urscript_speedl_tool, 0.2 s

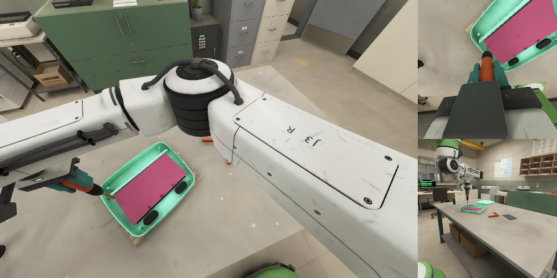R -350 389 113, 0 100 -1, 94 0 34, 30. Base. Head -20 56. Camera 1362, 0 83 56, 100 0 0

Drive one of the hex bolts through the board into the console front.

speedl(in_tool([0.002, 0.004, 0.013, 0.00, 0.00, 0.00]), a=5)
rq_move(255)
set_base([0.000, 0.000, 0.00])
set_head([0.00, 0.00])
